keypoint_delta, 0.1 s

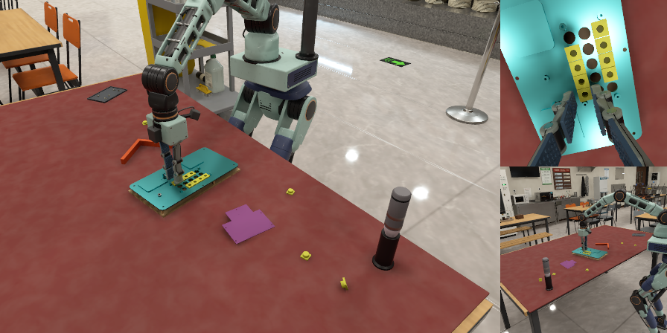R -220 619 878, 0 100 0, 74 0 -67, 24. Base. Camera 671, 0 56 83, 100 1 0

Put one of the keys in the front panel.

R500484501497500503503500497 B500500500
